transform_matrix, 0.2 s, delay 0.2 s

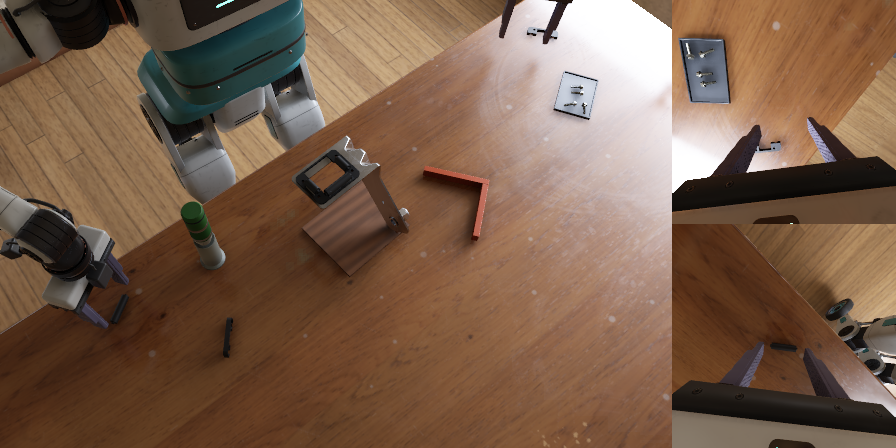R 332 -429 809, 0 0 -100, -65 76 0, 74. L 261 608 805, -1 0 -100, -70 -71 0, 86. Base. Camera 868 -302 1828, -38 25 -89, 55 83 0
right matrix: -0.761 -0.649 0.002 0.332 -0.649 0.761 0.004 -0.429 -0.005 0.002 -1.000 0.809; gripper: 0.074
left matrix: 0.713 -0.701 -0.006 0.261 -0.701 -0.713 0.000 0.608 -0.004 0.004 -1.000 0.805; gripper: 0.086
base: 0.000 0.000 0.000

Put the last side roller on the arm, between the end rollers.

right matrix: -0.755 -0.655 0.003 0.331 -0.655 0.755 0.004 -0.429 -0.005 0.001 -1.000 0.794
